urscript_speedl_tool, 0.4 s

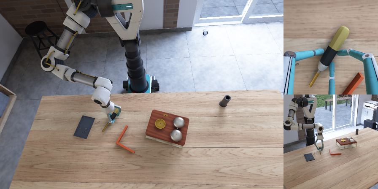R -282 1031 427, 0 100 1, 86 0 -51, 39, tips 0 -28 199, 19 15 199, -19 15 198. Base. Camera 1808, -8 86 50, 100 9 0

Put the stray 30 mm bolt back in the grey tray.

speedl(in_tool([0.000, 0.000, 0.002, 0.00, 0.00, 0.00]), a=5)
rq_move(180)
set_thumb([0.000, 0.000, -0.001])
set_index([0.003, -0.005, 0.000])
set_middle([0.000, -0.006, 0.001])
set_base([0.000, 0.000, 0.000])
